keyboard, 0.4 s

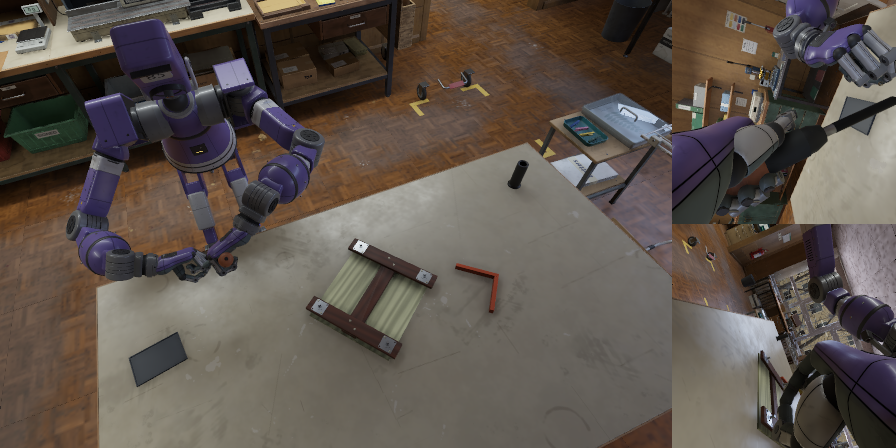R -419 957 568, 61 76 -24, 68 -34 65, 0, tips 18 39 106, 19 52 108, 6 45 64, -10 43 57. L -305 829 470, 7 76 -65, 94 16 28, 0, tips 65 -96 79, 21 -30 71, 5 -26 63, -11 -25 56. Base. Camera 1119, -4 79 61, 100 5 0

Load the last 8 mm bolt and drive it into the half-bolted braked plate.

R> d17 r3 w15 k5 q12 l8 L> a8 f7 w4 e1
